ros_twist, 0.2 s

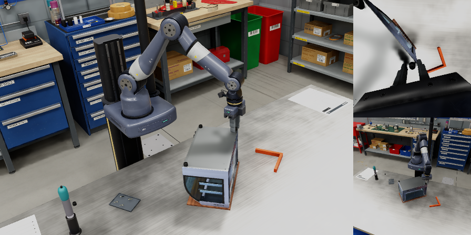R 489 265 207, 1 0 -100, -35 94 0, 28. Base. Camera 1556 -665 1088, -75 44 -50, 55 83 -9

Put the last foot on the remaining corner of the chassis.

twist: {linear: {x: -0.004, y: -0.013, z: 0.055}, angular: {x: 0.00, y: 0.01, z: -0.04}}
gripper: {position: 0.028}
cmd_vel: {linear: {x: 0.000, y: 0.000}, angular: {z: 0.00}}
